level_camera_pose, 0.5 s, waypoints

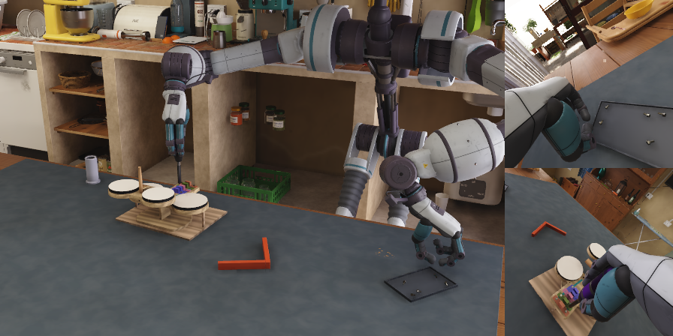R -219 592 1670, 0 100 1, -11 1 -99, 25, tips 21 35 153, 34 80 154, 10 82 154. L 465 760 1282, 1 100 -4, -93 3 36, 0, tips 24 -45 133, 27 -72 136, 9 -54 93. Base. Camera 1547, 0 37 93, 100 0 0
R445648667500600501489501401025t500500500i500500500m500500500 L616690571501600496407503536000t500500500i500500500m500500500 B500500500

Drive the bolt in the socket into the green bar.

R446648668500600501489501401010t502525492i499490497m500488495
